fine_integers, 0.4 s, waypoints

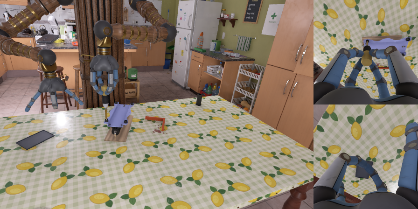R 465 -349 888, 0 0 -100, 100 5 0, 0, tips 0 -7 162, 135 0 166, 0 7 162, -136 0 166. L 652 -100 1038, 1 -2 -100, -95 -30 -1, 24, tips 0 27 177, 21 -1 178, 0 -16 177, -20 -1 178. Base. Camera 1577 -232 1394, -83 37 -42, 38 92 6
46535,-34902,88816,21673,22741,14,0,0,-733,16206,13496,1,16626,-30,692,16216,-13576,6,16575,65227,-9971,103775,25268,-18545,365,2385,0,2710,17732,2150,-53,17764,31,-1634,17693,-1960,-73,17756,0,0,0

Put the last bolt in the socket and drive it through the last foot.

46536,-34898,88812,21675,22741,11,0,0,-606,16145,13492,1,16630,-40,576,16178,-13635,5,16533,65185,-10002,103310,25268,-18545,364,859,-300,-800,15326,-1451,1046,15162,-57,667,16193,1830,930,14956,2,-5,4
